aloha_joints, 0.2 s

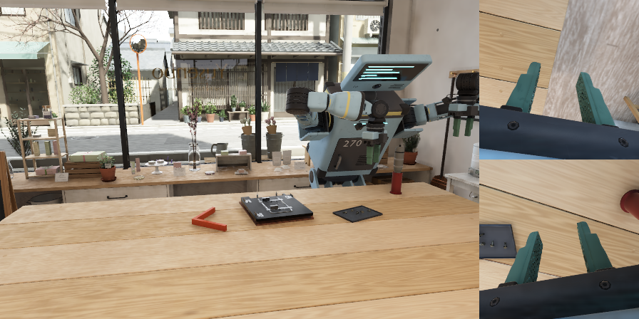R joints 144 35 -101 122 -75 82 54, 408 -116 921, 1 0 -100, -52 85 -1, 42. L joints 147 56 -89 116 113 -103 63, 426 259 1022, 0 0 -100, 0 100 0, 43. Torso joints 328. Base. Camera 1577 -833 1201, -97 14 -21, 15 99 -1
[2.574, 0.977, -1.554, 2.030, 1.973, -1.798, 1.105, 0.39, 2.513, 0.607, -1.758, 2.135, -1.302, 1.435, 0.936, 0.38, 0.328, 0.000, 0.000, 0.000]

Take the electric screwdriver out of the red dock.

[2.570, 0.979, -1.556, 2.031, 1.970, -1.794, 1.103, 0.39, 2.530, 0.537, -1.672, 2.089, -1.226, 1.493, 0.680, 0.44, 0.329, 0.000, 0.000, 0.000]
